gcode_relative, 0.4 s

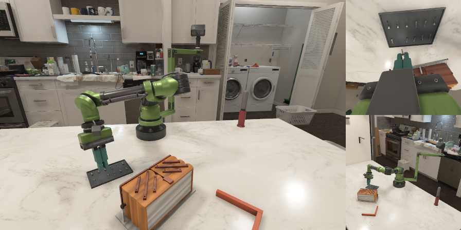R 151 -373 70, 25 -5 -97, 17 99 0, 6. Camera 634 -599 417, -59 74 -33, 78 62 0

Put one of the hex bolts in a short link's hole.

G91 G1 X52.8 Y17.7 Z63.5 A-3.0 B-19.3 C6.0 S0.0
